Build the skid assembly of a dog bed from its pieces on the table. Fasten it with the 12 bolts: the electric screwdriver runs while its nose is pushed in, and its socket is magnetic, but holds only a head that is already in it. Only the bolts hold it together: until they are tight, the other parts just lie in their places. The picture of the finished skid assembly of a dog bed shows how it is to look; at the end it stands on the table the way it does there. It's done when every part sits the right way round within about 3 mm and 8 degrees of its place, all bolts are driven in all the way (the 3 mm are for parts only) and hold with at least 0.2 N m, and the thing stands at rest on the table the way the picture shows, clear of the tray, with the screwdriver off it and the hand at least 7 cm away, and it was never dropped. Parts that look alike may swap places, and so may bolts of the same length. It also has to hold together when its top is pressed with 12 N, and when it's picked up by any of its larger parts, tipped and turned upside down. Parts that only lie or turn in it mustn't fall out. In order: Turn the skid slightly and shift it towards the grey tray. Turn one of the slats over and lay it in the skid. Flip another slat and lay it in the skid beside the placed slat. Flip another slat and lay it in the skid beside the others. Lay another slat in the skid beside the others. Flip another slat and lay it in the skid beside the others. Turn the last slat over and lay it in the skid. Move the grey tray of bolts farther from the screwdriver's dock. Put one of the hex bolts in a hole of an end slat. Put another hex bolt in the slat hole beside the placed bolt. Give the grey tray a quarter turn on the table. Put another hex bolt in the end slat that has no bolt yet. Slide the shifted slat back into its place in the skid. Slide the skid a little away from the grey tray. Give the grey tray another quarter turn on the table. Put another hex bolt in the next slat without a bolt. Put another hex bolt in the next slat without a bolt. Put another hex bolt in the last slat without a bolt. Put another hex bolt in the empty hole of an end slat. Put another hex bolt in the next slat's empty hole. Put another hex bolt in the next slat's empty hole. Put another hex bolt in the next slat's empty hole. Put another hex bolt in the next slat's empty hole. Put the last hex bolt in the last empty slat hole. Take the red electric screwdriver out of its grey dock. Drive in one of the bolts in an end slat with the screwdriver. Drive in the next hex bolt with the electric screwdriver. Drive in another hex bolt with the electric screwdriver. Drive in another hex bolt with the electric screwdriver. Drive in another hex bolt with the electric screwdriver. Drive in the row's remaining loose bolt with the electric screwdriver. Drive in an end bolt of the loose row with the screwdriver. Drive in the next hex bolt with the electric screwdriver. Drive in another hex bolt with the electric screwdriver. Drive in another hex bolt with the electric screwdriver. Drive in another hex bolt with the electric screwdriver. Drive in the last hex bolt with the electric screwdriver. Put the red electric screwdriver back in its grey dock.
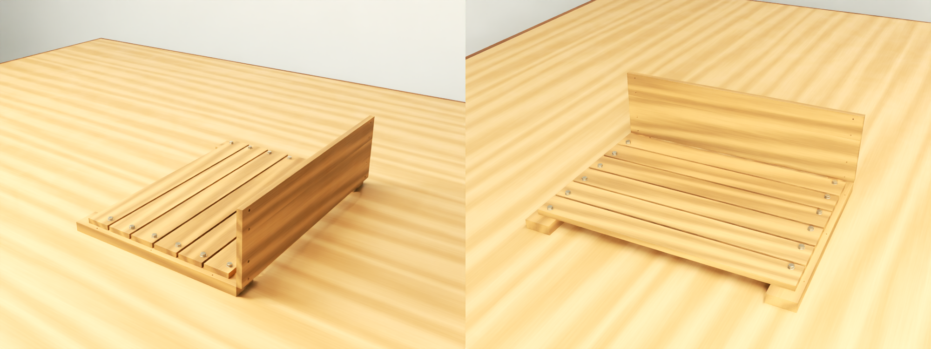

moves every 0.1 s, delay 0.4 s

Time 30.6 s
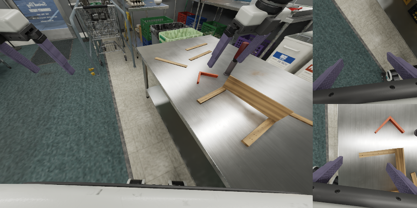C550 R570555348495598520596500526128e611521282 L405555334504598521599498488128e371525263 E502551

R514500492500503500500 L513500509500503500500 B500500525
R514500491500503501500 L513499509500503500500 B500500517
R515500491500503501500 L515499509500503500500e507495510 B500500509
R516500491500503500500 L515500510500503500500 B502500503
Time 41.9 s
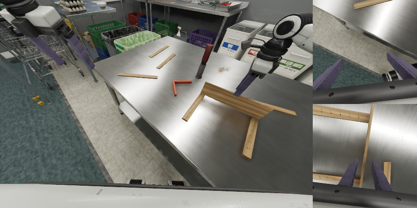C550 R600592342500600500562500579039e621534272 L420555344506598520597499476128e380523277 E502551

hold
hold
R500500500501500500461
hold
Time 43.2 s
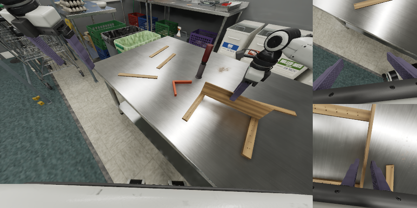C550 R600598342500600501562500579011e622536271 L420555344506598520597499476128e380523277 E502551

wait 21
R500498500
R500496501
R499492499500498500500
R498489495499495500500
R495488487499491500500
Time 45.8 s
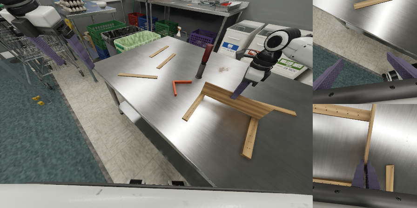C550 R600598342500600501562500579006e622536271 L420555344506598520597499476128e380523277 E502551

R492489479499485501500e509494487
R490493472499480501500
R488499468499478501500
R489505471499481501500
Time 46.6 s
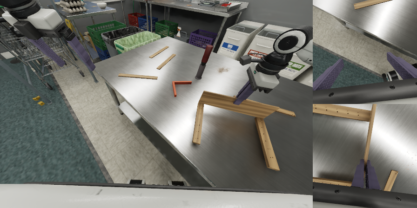C550 R595595327500600501527499596006e628535261 L419556344506598520597499476128e379523277 E502551

R500504500499500501500
hold
R500500500499500500528
R500500500500500499500
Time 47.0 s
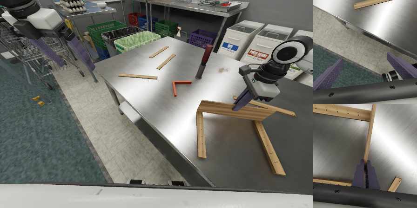C550 R593599324500600501520499598006e629536258 L419556344506598520597499476128e379523277 E502551

hold
hold
hold
R500498500
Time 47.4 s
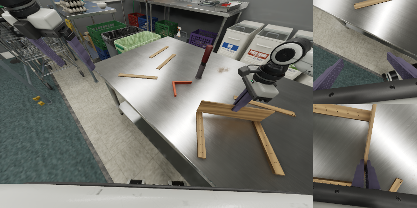C550 R593599324500600500520500598020e629536259 L420556344506598520597499476128e379523277 E502551

R500493500
R499485500
R499477500
R500473500
R500471500
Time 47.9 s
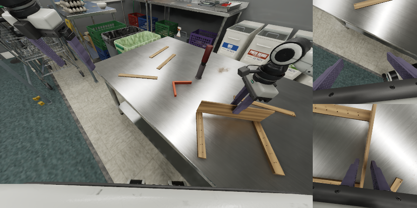C550 R593599324500600500520500598034e629536259 L420556344506598520597499476128e379523277 E502551

R500476500
R500484500
R500492500
R500497500
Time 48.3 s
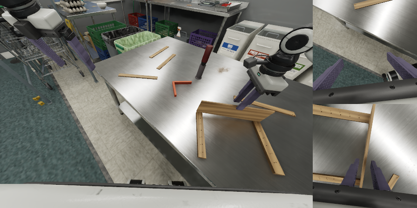C550 R593588324500600501520499598034e629533260 L420556344506598520597499476128e379523277 E502551

hold
hold
hold
hold
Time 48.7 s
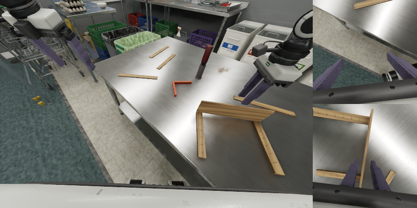C550 R593582324500600500520500598034e628532261 L420556344506598520597499476128e379523277 E502551

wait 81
B500500499
R502500498 L503500501 B500500493
R507500494500502500500 L508500505500502500500 B500500482
R513500489500504501500 L516500509500504500500 B500500470
R517501486500504501500 L521500511500504500500 B500500460
R518500485500504500500 L522500511500504500500 B500500451
R516500485500504500500 L521500510500504500500 B500500442
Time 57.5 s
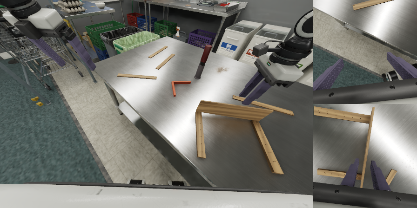C550 R595582323500600500521500598034e629532259 L421556345507598520597498475128e381523278 E502551

R514500486500504500500 L519500509500504500500 B500500435
R512500487500504500500 L517500508501504500500 B500500430
R510500489499503500500 L514500507501503500500 B500500427
R507500492499502500500 L510500505500502500500 B500500424
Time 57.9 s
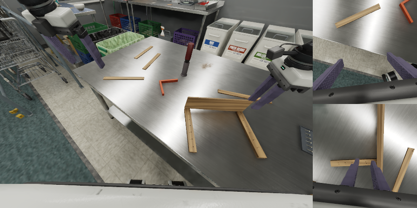C550 R602582316500600501527500596034e633532251 L430556350508598519595498469128e387522284 E502551

R505500495 L507500503 B500500424
R503500497500501500500 B500500425
R500500500 B500500428
R497500503500499500500 L496499498 B500500433
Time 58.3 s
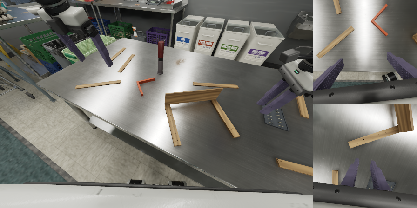C550 R606582311499600500531500595034e635532245 L436556353509598519593498464128e391522288 E502551

R494500506500498500500 L492500497501499500500 B500500440
R491500508500498500500 L488500495501498500500 B500500447
R489500511500497499500 L485500493500497500500 B500500456
R488500513500496499500e494496517 L483500492500496500500 B500500466
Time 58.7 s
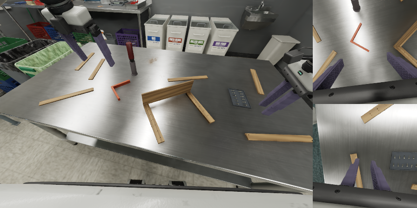C550 R606582311499600500532500595034e634532245 L437556353509598519593498464128e391522288 E502551

R486499514500496500500 L480500491500496500500 B500500477
R484499515500496500500 L478500489500496500500 B500500488
R482500516500495500500 L478501488500495500500
R484500514500496500500 L481500490500496500500
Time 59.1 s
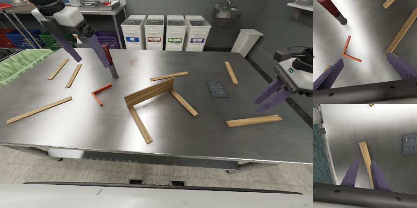C550 R602583316500600500527500596034e633532250 L430557350508598520595499469128e386523284 E502551

R489500509500497500500 L487500493500497500500
R495500504 L494500496
R499500502
R500500501 L499500499499500500500
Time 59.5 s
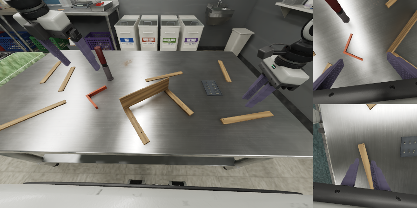C550 R595583322499600500521500598034e629533259 L421557345506598521597499475128e381524278 E502551

hold
R499500500
hold
hold
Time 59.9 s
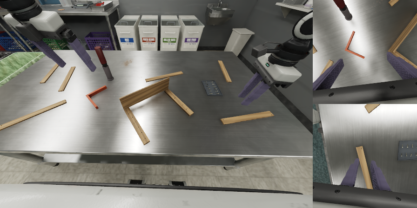C550 R593583324499600500520500598034e628533261 L419557344506598520597499476128e379524277 E502551

E498500
E482500
E453500
E419500
E393500
E383500
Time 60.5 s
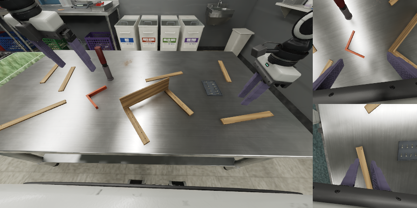C550 R593583324499600500519500598034e628533262 L419557344506598520597499477128e379524276 E501551

E391500
E417500
E451500
hold
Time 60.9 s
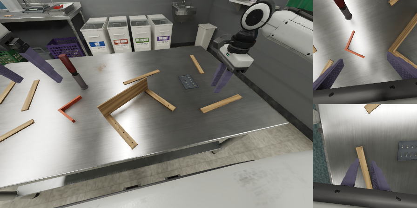C550 R555583351499600500484500599034e610533304 L385557309499598521599499512128e371524232 E481551

hold
hold
hold
hold
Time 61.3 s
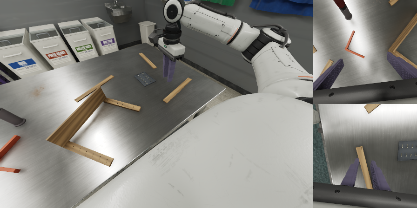C550 R511583362499600500451500587034e579533337 L366557265492598519589499545128e378524189 E461551

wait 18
R501499501500500500522
R504495504500499500500
R508492508500497500500
R516492516500494500500
R524495524500491500500
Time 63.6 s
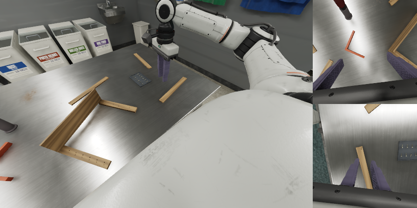C550 R509583363499600500450500587034e577533338 L365557263491598519589499546128e379524187 E460551

R530502530500490500500
R533510533500490500500
R533518534501490500500
R531523533501490500500
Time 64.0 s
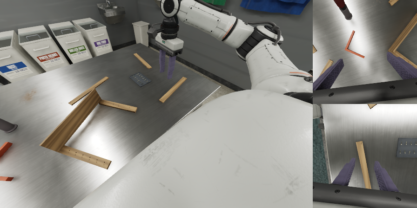C550 R516580370499600499442500582056e580532337 L365557263491598519589499546128e379524187 E460551

R530527531501490500500
R528531529501491499500
R523533524501493499500
R518532518501494500500
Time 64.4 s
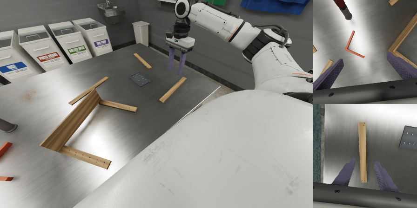C550 R530587384499600499430500572056e584534335 L365557263491598519589499546128e379524187 E460551

R511524512e500502500
R506516506501499500500
R502508502
hold
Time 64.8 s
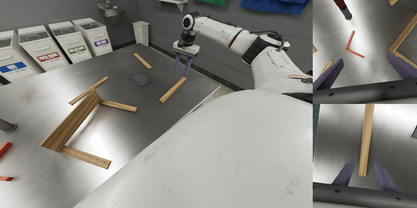C550 R541601395500600499422500563056e585537335 L365557263491598519589499546128e379524187 E460551

hold
hold
hold
hold
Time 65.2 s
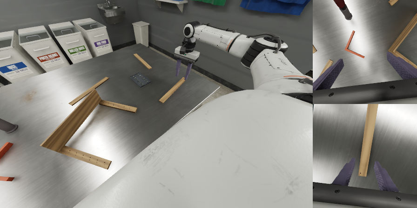C550 R542606397500600500422500562056e585538334 L365558263491598519589499546128e379525186 E460551

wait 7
R500500500500500500494
R501502502
R504505505
R507509508
R509514512
R510518512
R509519511
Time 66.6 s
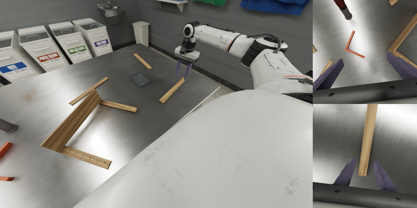C550 R543607398499600500422500562050e585538335 L365558263491598519589499546128e379525186 E460551

R506517507
R503515504
R500510501
R499506500
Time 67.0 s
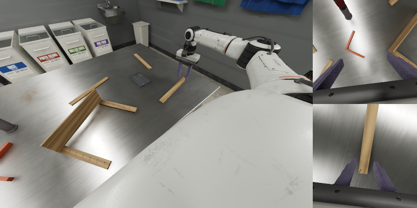C550 R547614403499600499422500562050e582541336 L365558263491598519589499546128e379525186 E460551

hold
hold
R500500500500500500470
hold
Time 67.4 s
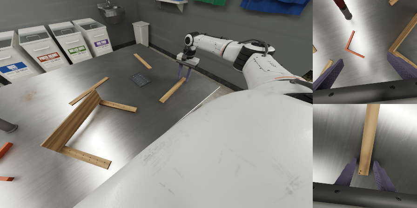C550 R548619404499600500422500562050e581542336 L365558263491598519589499546128e379525186 E460551

hold
hold
hold
hold
hold
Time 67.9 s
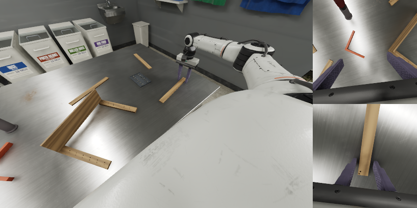C550 R548619404500600500422500562030e581542336 L365558263491598519589499546128e379525186 E460551

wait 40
R500498500
R500495500
R499489499499500500500
R495480496496502501500
R488474492493505501500
R479471484489508502500
